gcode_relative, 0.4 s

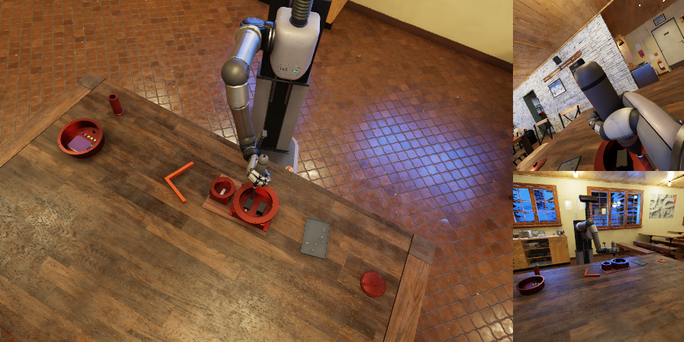R 564 -18 171, 53 84 -8, 83 -51 23, 0, tips 14 40 101, 18 47 104, 4 47 103, -10 46 102. Base. Camera 1151 -87 1168, -52 2 -85, -13 99 10

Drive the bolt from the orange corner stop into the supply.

G91 G1 X1.2 Y0.8 Z-3.1
M100 (thumb) 1.5 -0.5 -0.1
